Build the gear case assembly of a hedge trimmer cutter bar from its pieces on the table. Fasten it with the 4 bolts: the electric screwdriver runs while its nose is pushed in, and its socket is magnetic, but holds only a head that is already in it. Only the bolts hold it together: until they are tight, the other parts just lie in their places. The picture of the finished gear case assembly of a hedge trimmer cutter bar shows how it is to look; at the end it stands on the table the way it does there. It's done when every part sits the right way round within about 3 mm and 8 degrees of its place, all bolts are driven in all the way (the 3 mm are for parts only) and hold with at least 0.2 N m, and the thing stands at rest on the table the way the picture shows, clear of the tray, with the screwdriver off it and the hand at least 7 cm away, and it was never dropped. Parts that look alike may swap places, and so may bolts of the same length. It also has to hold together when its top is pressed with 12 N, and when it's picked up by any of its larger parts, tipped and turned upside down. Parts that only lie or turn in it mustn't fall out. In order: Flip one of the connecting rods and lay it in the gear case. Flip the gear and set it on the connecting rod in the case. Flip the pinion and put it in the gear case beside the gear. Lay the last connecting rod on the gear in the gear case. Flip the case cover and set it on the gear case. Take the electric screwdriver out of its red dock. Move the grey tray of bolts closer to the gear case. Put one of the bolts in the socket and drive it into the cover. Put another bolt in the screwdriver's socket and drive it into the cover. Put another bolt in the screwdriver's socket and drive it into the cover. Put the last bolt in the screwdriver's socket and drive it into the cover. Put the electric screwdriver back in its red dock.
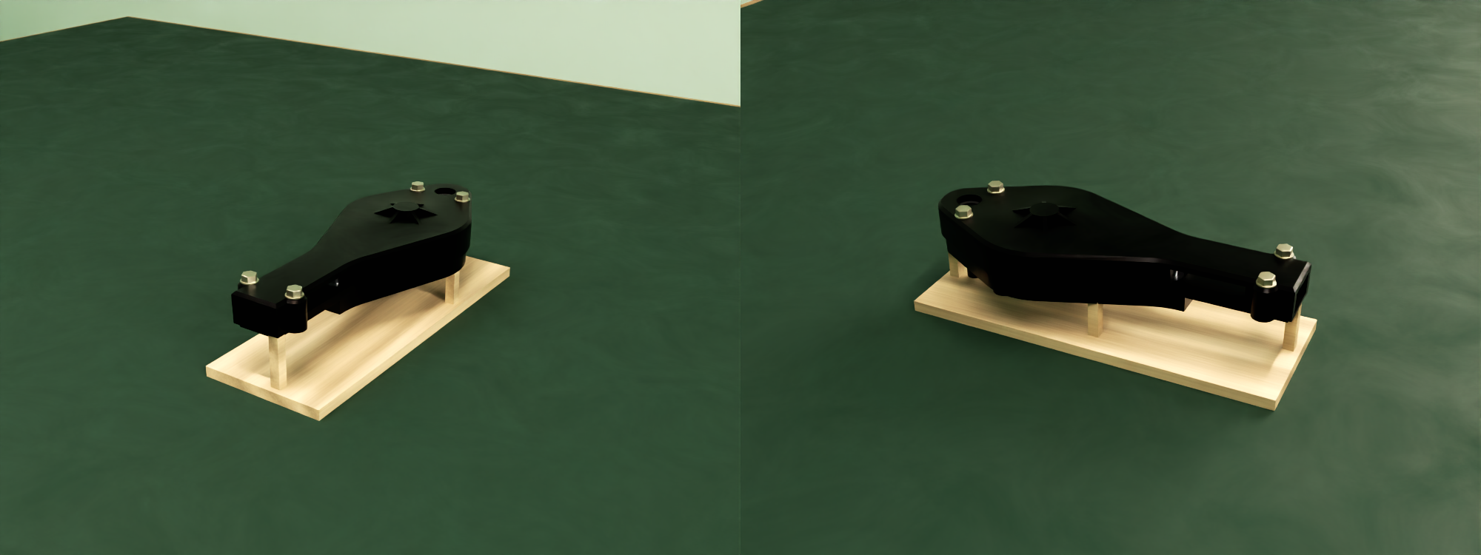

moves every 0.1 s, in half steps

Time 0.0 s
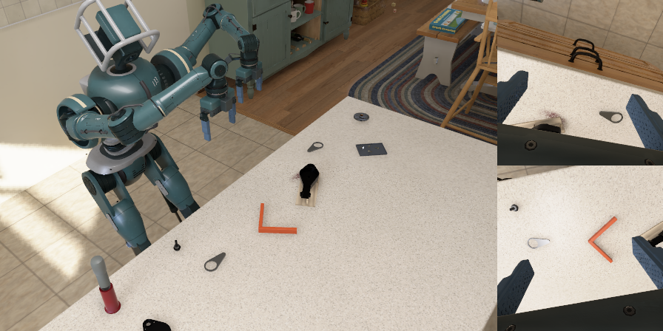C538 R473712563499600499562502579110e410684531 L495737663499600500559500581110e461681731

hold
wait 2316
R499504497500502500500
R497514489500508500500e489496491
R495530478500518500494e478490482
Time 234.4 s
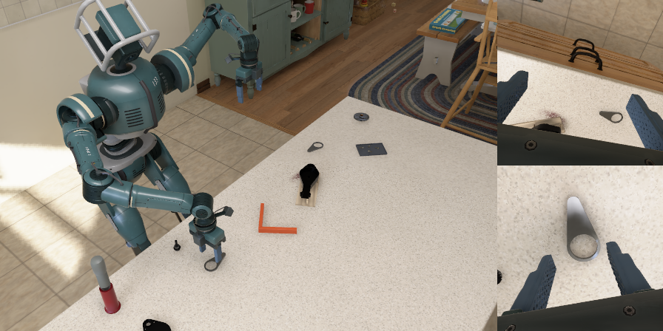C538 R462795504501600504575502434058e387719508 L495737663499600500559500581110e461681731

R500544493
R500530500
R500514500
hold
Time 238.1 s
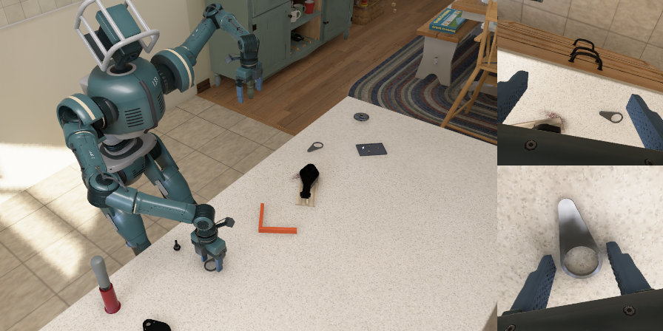C538 R462804504501600504574502433058e389725510 L495737663499600500559500581110e461681731

R500500500498500499460
R500500500498500499460
R500500500500500500460
R500500500500500500460
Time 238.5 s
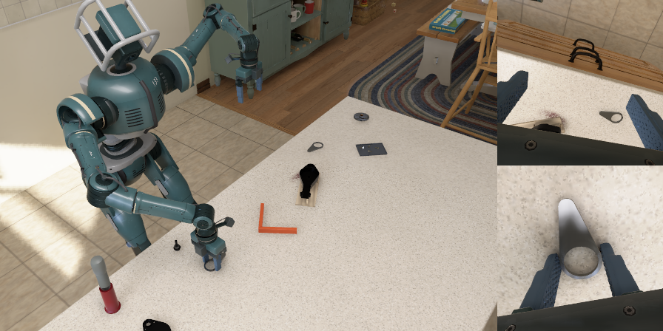C538 R462804504502600504574501433045e389725510 L495737663499600500559500581110e461681731

R500500500500500500490
R500500500500500500490
R500500500500500500490
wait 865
L504500498498502499500
L511500493498506496500
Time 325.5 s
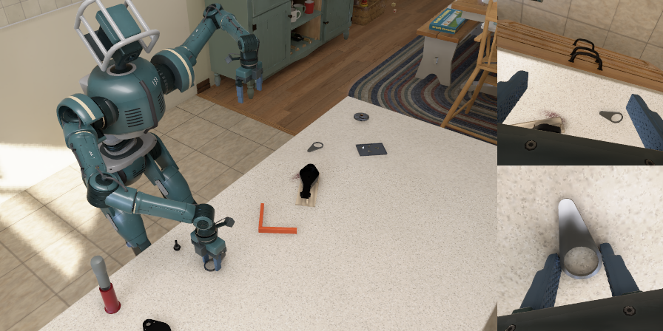C538 R462804504502600503574501433045e389725510 L495737663500600500559501581110e461681731

L524500489495510492500e502498497
Re503494499 L534500484491516487500e500494496
L545498477490522482500e503494495
L556498471488530478500e507494493
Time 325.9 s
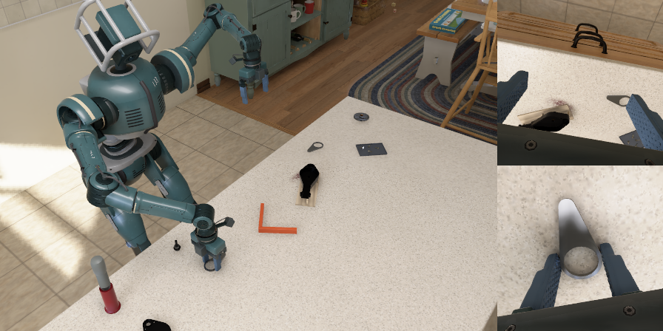C538 R462804504502600503574501433045e389724510 L502737660508600494568499574110e462681730

L565494468488534474500e510494492
L576490463488540466500e510494492
L582484460490546460500e511496490
L590478458493550455500e512496489
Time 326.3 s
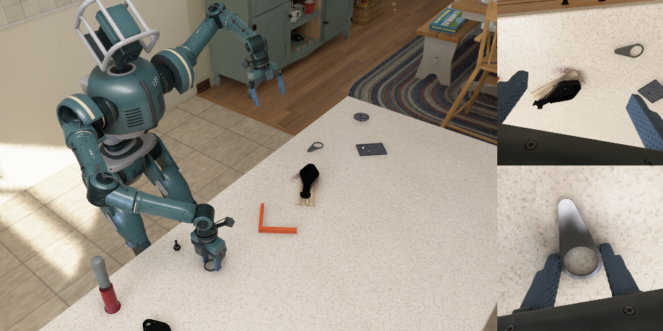C538 R462804504502600503574501433045e389724510 L517735652526595481584487552110e464679728

L595472454497554448500e513494487
L599464451500560441500e516494486
L596456449504564437500e516496486
L594450448510566431500e517498485
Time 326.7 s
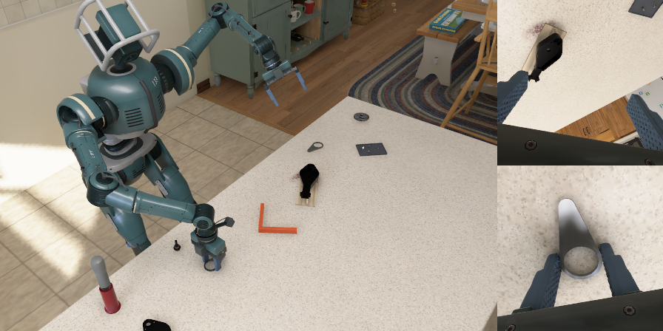C538 R462804504502600503574501433045e389724510 L536728642549580465587453515110e468678725

L588446447515566424500e518500483
L579440446520568420500
L566438444524566416500e521500482
L554438444527564413500
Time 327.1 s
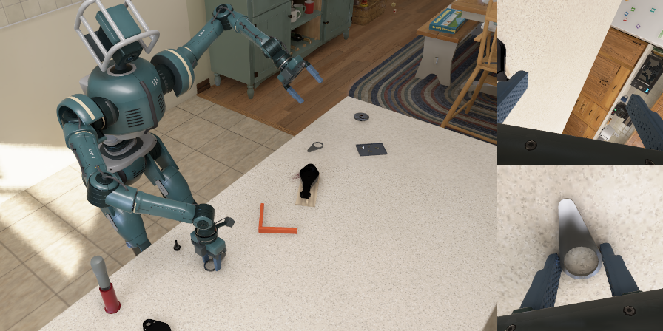C538 R462804504502600503574501433045e389724510 L552717631565554446546416472110e472678721

L541440443531564409500e520502480
L528446444533560407500
L514452447533556407500
L499458450530554408500e521512485
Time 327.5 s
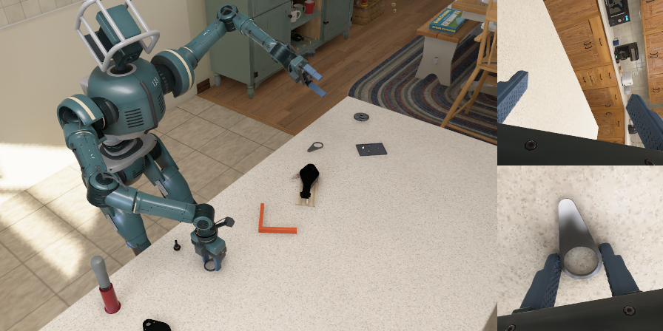C538 R462804504502600503574501433045e389724510 L558708621564529428480417449110e476678716

L487468454529552409500
L479478458526548410500e521514485
L471488463524546413500
L465496469521542418500e518512486
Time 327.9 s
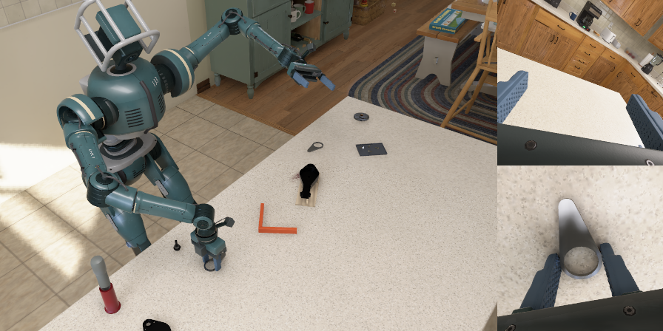C538 R462804504502600503574501433045e389724510 L555702611545509411419462455110e481680712

L461504475516540425500
L460508482513536430500e516510486
L461512487509534437500
L461514490507530443500
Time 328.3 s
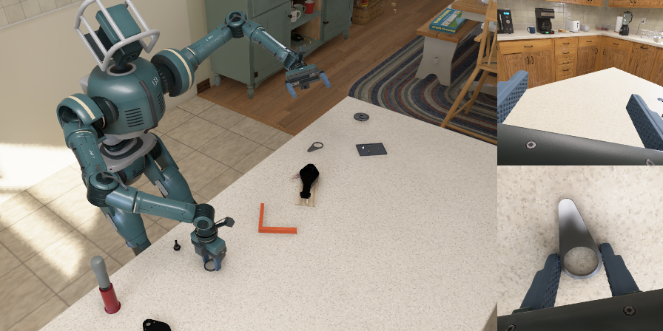C538 R462804504502600503574501433045e389724510 L547703607519501402404520482110e484683710

L467516493505528451500
L472516496502524459500
L475514498501520468500e506502490
L480510502502514475500
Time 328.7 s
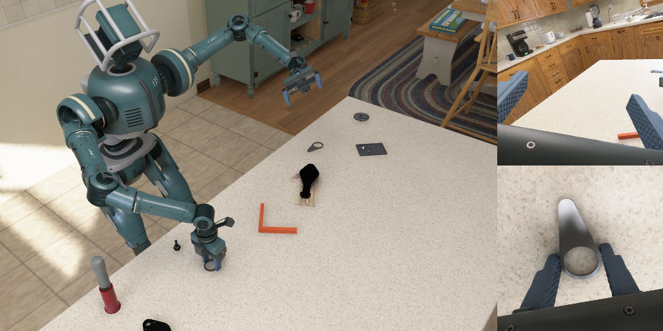C538 R462804504502600503574501433045e389724510 L541707606501500400413550499110e486685708

L486508500502510482500
L493506500499506490500
L497502501
hold
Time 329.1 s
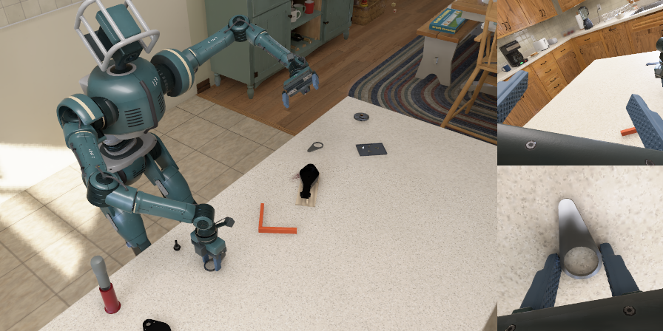C538 R462804504502600503574501433045e389724510 L539708606496500400418557503110e486685707

hold
hold
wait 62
L499500502
L498502506503500499500
